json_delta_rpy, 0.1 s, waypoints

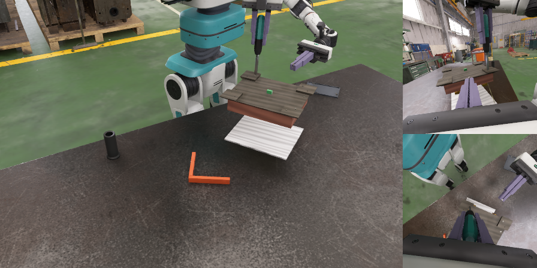R 362 -115 327, -1 2 -100, 87 49 0, 27. L 449 10 214, -1 -99 -14, -100 1 0, 2. Base. Camera 1045 -1125 802, -56 58 -59, 72 69 0

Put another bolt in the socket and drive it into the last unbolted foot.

{"right": {"position": {"x": -0.7, "y": 0.7, "z": 11.0}, "rotation": {"roll": 0.0, "pitch": -0.1, "yaw": 0.0}, "grip": 0.00}, "left": {"position": {"x": 0.1, "y": 0.0, "z": 0.3}, "grip": 0.00}}
